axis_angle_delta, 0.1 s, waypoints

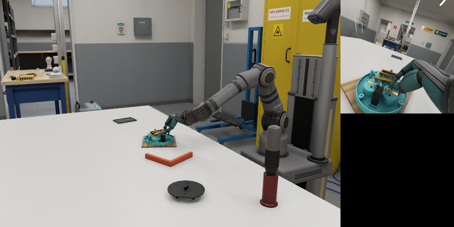R 563 -128 53, 49 -33 -81, -9 -94 33, 0, tips 13 33 104, 14 47 105, 5 37 54. Base. Camera 1079 1083 448, -40 -89 -23, -91 41 -1

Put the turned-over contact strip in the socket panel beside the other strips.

position: 0.0 0.0 0.0; rotation: 0.93 0.09 -0.37 6.8; gripper: 0.0; thumb: 0.1 0.5 -0.2; index: 0.0 -0.6 -0.2; middle: 0.0 0.0 0.0
base: 0.0 0.0 0.0
